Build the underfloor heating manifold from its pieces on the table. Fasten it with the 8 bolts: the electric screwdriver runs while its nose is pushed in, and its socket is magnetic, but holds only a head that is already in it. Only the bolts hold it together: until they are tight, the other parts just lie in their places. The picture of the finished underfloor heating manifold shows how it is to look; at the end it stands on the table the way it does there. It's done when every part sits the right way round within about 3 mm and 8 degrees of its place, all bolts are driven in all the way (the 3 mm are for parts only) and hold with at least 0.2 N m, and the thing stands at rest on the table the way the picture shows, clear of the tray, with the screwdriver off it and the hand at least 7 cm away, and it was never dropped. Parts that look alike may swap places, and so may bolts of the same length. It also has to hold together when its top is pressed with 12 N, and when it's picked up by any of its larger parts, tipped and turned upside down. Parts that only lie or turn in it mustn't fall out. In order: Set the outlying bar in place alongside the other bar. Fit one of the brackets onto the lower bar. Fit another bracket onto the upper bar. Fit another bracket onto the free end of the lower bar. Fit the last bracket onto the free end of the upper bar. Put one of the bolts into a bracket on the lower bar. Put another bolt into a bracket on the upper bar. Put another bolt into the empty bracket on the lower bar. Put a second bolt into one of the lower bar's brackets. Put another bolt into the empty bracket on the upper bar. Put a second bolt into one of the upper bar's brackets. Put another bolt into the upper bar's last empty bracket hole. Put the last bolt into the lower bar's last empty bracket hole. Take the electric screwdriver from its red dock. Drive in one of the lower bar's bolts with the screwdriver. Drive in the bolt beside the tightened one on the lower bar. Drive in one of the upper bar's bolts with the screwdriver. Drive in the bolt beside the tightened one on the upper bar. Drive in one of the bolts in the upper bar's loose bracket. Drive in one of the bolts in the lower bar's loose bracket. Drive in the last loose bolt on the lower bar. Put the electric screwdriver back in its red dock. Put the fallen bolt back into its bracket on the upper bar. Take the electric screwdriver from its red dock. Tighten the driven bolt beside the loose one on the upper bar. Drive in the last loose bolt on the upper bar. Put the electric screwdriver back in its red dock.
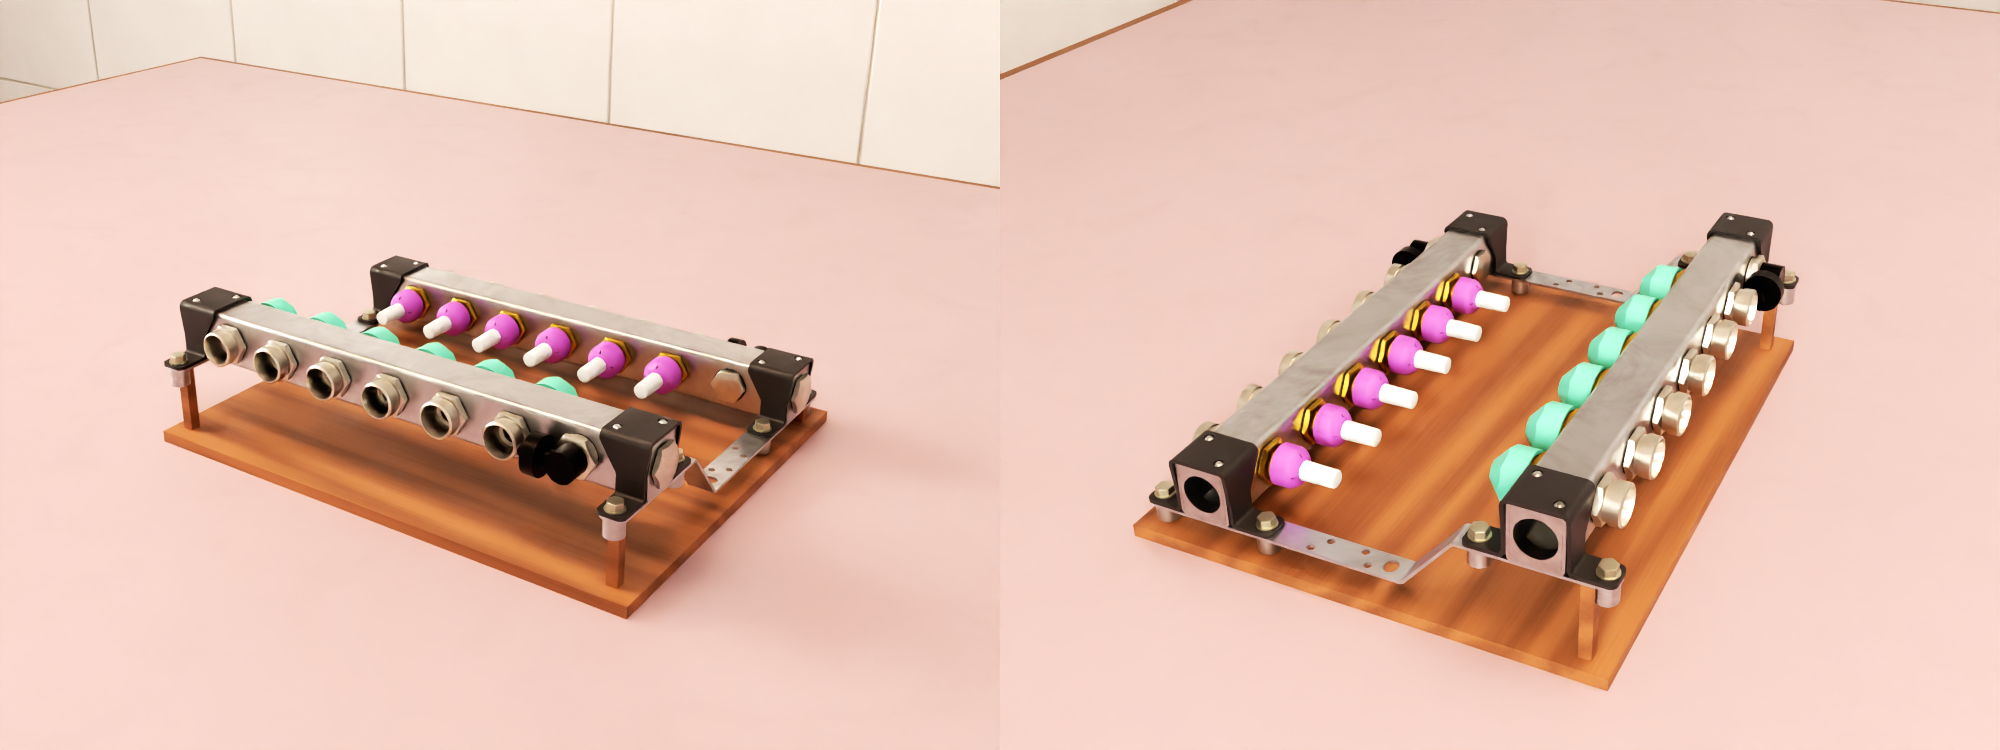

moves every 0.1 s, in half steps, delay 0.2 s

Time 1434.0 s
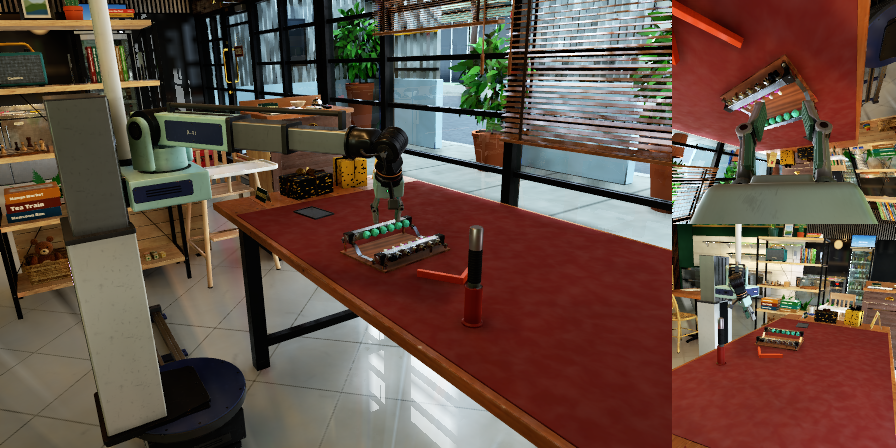C518 R531600577499592539400502494047e508548568

R577446381474502498500
R579448381474502498500
R576448383474502498500
R577450381476502500500
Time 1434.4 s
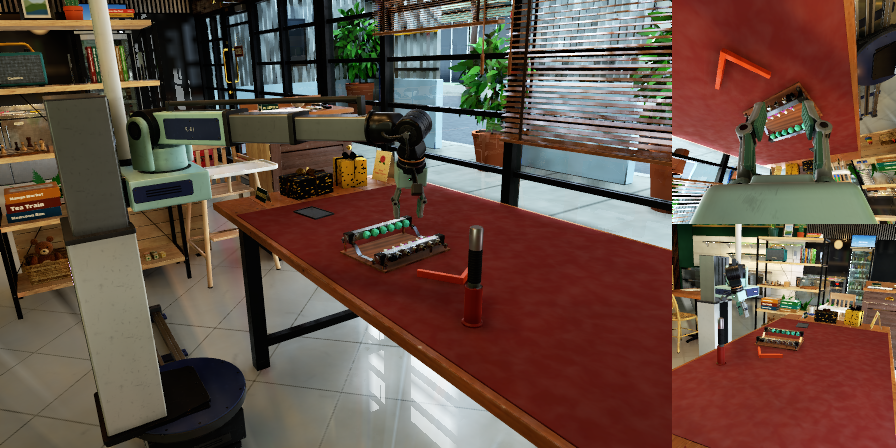C518 R543591559500596527400501494047e520539557

R577450379476502500500
R577452379476502500500
R577456379476502498500
R574464383478500498500
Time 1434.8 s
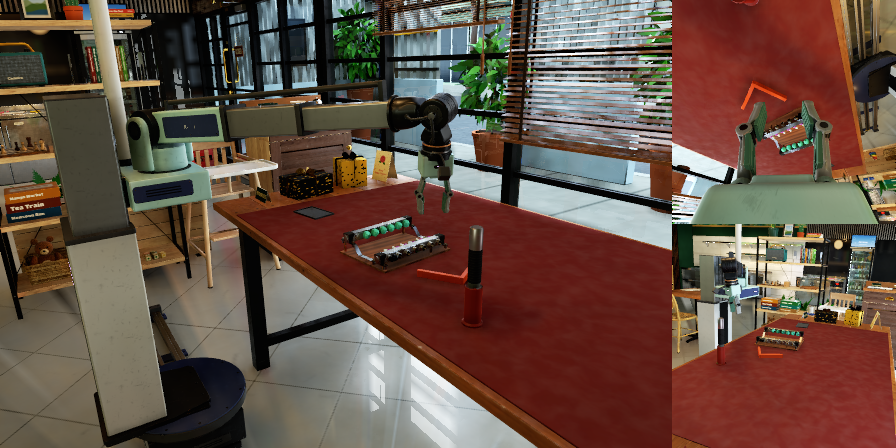C518 R555583540500599514400501495047e532530546

R570476389482500499500
R561496404486500499500
R547514425
R531528452
